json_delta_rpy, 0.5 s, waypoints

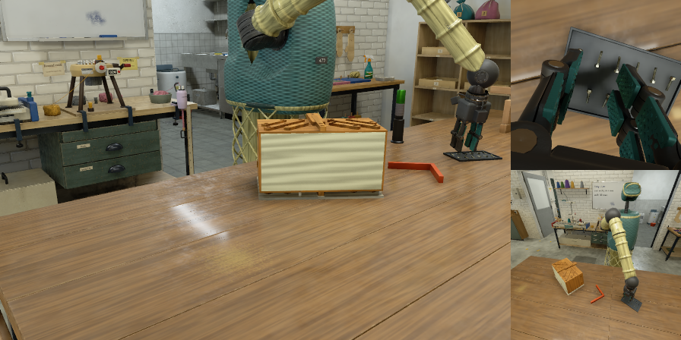R 759 121 46, -19 9 -98, 43 90 0, 39. Base. Camera 1552 -1230 387, -79 54 -29, 56 83 -1

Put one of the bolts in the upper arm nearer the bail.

{"arm": {"position": {"x": -2.9, "y": -1.1, "z": -23.5}, "rotation": {"roll": 0.0, "pitch": 0.1, "yaw": 3.9}, "grip": 0.10}}
